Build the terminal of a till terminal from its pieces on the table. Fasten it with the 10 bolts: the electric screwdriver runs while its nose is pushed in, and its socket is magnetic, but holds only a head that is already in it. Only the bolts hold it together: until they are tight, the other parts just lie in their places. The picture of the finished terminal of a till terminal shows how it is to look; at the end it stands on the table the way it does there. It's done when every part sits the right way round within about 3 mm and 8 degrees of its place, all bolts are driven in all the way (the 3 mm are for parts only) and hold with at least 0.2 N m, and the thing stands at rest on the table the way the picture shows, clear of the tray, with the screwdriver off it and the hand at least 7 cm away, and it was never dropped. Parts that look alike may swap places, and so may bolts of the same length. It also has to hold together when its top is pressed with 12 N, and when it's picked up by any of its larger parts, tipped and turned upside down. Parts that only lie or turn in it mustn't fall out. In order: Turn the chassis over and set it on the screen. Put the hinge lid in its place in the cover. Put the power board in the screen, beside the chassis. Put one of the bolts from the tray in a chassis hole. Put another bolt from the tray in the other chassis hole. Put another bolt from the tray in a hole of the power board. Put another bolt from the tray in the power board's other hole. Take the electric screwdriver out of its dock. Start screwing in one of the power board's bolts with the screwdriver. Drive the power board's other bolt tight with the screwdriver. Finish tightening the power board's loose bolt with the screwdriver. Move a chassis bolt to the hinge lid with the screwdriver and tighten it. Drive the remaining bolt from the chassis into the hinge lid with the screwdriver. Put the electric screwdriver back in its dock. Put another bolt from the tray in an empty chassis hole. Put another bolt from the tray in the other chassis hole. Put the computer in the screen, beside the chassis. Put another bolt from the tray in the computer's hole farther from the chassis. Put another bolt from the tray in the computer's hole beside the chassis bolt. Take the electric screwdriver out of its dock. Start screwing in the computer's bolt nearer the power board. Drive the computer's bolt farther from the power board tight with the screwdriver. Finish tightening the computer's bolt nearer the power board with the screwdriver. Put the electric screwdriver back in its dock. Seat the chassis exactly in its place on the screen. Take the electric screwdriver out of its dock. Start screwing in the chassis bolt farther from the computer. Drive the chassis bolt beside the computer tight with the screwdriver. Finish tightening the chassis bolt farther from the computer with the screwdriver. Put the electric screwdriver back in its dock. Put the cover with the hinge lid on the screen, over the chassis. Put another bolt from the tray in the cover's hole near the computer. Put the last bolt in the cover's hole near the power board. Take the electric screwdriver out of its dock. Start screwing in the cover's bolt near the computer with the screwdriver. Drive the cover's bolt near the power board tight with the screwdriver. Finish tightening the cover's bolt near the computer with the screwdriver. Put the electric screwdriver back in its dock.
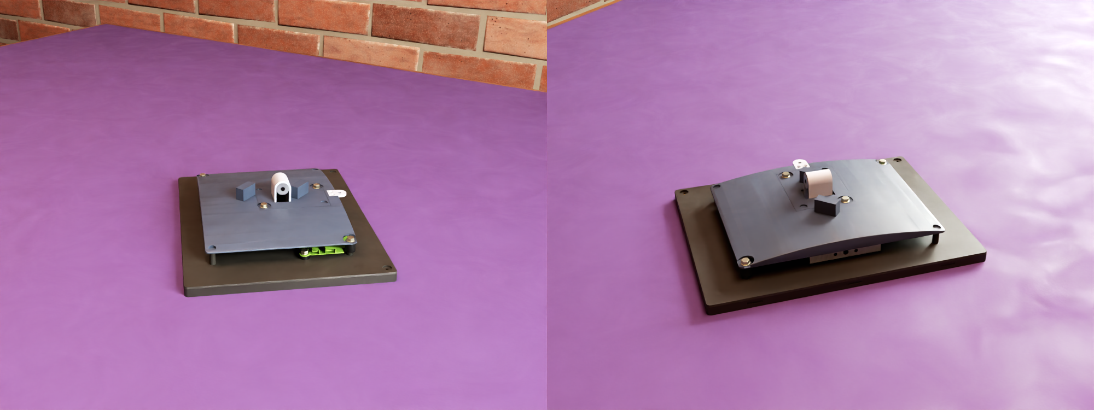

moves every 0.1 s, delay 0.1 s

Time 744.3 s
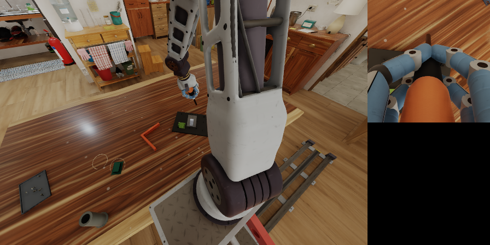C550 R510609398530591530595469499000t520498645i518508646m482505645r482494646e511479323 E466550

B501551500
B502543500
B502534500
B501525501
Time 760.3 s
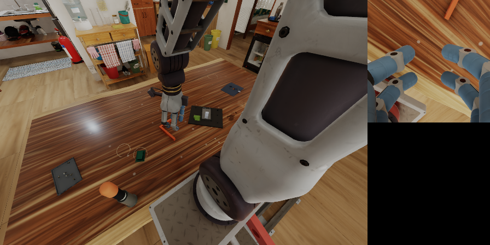C550 R492597338499600498530502595030t518477646i518523646m482523647r482477647e524466281 E466550

R533508547502497499500
R532507547502497499500
R531506546501496499500
R533506545501496499500
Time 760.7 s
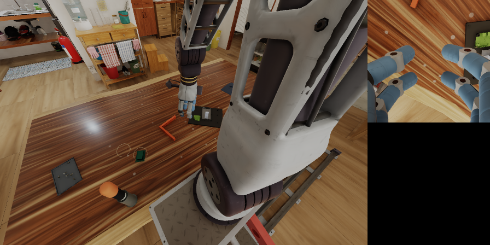C550 R504599354499600499526501597030t518477646i518523646m482523647r482477647e522467291 E466550

R533506546501496499500
R533506547501496499500
R532510546501496500500
R531514544501496500500
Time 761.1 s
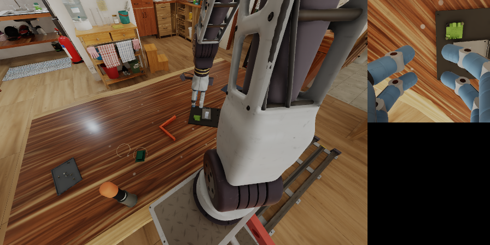C550 R519602376499600499520501598030t518477646i518523646m482523647r482477647e525472311 E466550

R528523540501496499500
R525532535501497499500
R520541527501498499500
R514546517
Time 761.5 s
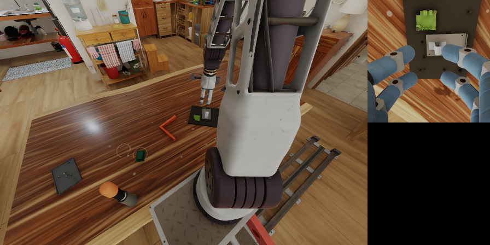C550 R530615390500600499515501599030t518477646i518523646m482523647r482477647e529481329 E466550

R508545509501499500500
R503539504
R500529501
R499520500
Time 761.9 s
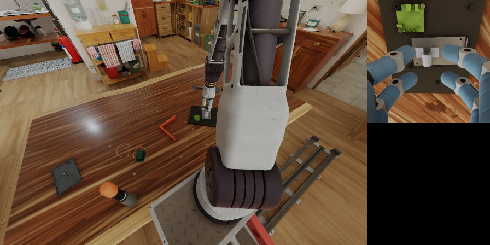C550 R532630393500600500514501599030t518477646i518523646m482523647r482477647e530488340 E466550

R499511499
hold
hold
hold
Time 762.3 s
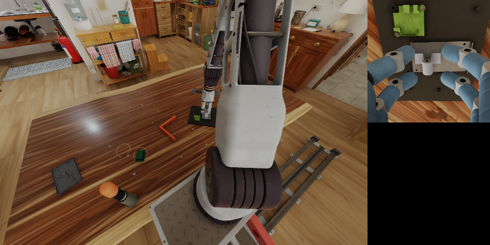C550 R532634392500600500514500599030t518477646i518523646m482523647r482477647e530491343 E466550

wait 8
R500503500
R499507499
R499510499
R499510499
